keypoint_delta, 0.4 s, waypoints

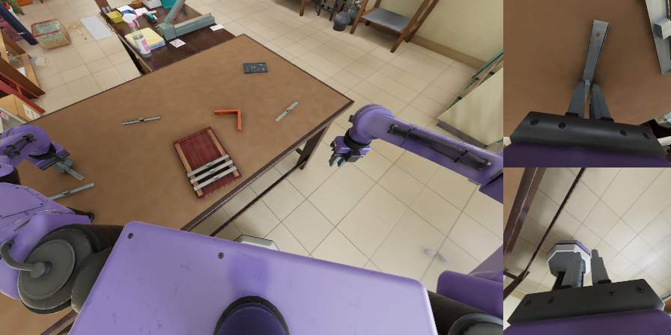R 308 535 313, 0 100 0, 100 0 -3, 19. L -790 625 343, -37 93 2, -46 -17 -87, 14. Base. Camera 647, 0 88 48, 100 0 0

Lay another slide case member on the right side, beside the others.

R501500500 L501499500506502512493497488 B500500500
